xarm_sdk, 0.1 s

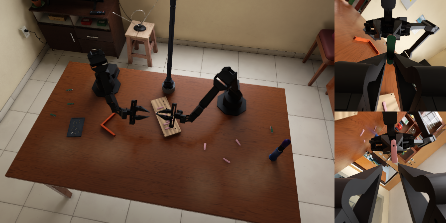R 369 -64 190, 0 100 0, -70 0 71, 26. L 341 -3 175, -3 -100 -2, -72 1 69, 10. Camera 1114 200 1395, -54 -10 -83, -18 98 -1
right.set_servo_cartesian([369.0, -63.6, 189.7, 90.1, 44.5, -180.0])
right.set_gripper_position(329)
left.set_servo_cartesian([341.0, -2.7, 174.5, 92.0, -46.2, -3.2])
left.set_gripper_position(127)

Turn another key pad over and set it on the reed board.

right.set_servo_cartesian([369.0, -63.6, 189.7, 90.1, 44.5, -179.9])
left.set_servo_cartesian([346.8, -4.5, 174.6, 91.1, -45.0, -1.0])
left.set_gripper_position(0)
